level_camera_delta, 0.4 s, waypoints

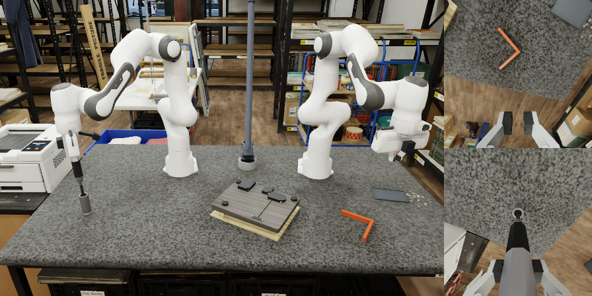R -591 599 1167, -3 100 -1, 46 0 -89, 33. L 626 548 1050, 0 100 0, 97 0 23, 13. Camera 879, 0 44 90, 100 0 0

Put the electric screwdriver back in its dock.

R500545502500500500490 L500500500
